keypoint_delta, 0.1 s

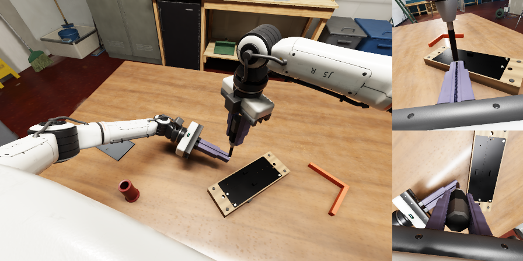R 113 400 313, 0 100 0, 46 0 -89, 30. L 105 527 317, 90 24 -37, -38 0 -92, 2. Base. Head 23 50. Camera 598, 0 77 64, 100 0 0

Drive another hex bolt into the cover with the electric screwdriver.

R499503499502500490498500510 L500500500502498504498498496 E500500
